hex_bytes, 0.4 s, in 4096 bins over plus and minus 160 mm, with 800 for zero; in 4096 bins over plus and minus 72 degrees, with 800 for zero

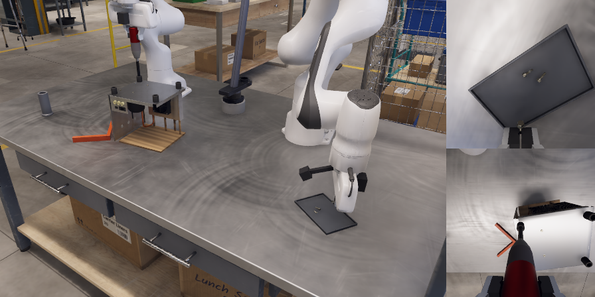R -307 295 1357, 0 100 1, 81 0 -58, 34. L 292 587 797, -5 100 3, 18 -2 98, 2. Camera 1408, 0 48 88, 100 0 0

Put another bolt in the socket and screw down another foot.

800800800800800800FEFBDB9A66F4756984884FFC
